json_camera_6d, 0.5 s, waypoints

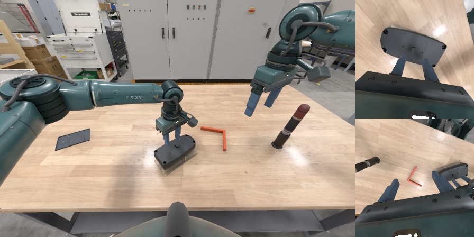R 251 -35 401, -1 78 63, -87 31 -39, 87. L -22 85 528, -1 78 62, -75 41 -52, 43. Base. Head 0 39. Camera 1273, 0 -78 -63
{"right": {"position": [0.251, -0.035, 0.401], "rotation": [0.495, 0.551, -0.672, -0.869, 0.308, -0.388], "gripper": 0.087}, "left": {"position": [-0.022, 0.085, 0.528], "rotation": [0.666, 0.468, -0.581, -0.746, 0.411, -0.523], "gripper": 0.043}, "base": [0.000, 0.000, 0.000], "head": [0.000, 0.679]}

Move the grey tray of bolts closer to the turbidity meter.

{"right": {"position": [0.251, -0.035, 0.401], "rotation": [0.495, 0.551, -0.672, -0.869, 0.308, -0.388], "gripper": 0.087}, "left": {"position": [-0.197, 0.044, 0.560], "rotation": [0.975, 0.142, -0.173, -0.224, 0.607, -0.763], "gripper": 0.110}, "base": [0.000, 0.000, 0.000], "head": [-0.001, 0.679]}
